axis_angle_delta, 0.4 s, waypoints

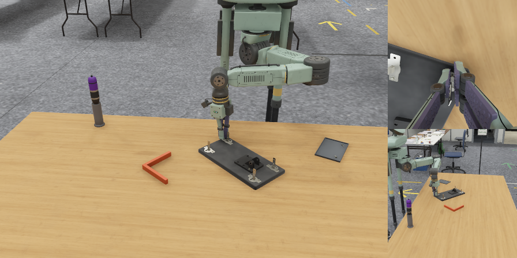R 567 -129 36, 2 8 -100, -90 44 1, 5. Base. Camera 1839 -107 788, -86 -9 -50, -10 99 -1

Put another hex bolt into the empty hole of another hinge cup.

position: 0.1 0.0 -0.2; gripper: 0.0
base: 0.0 0.0 0.0
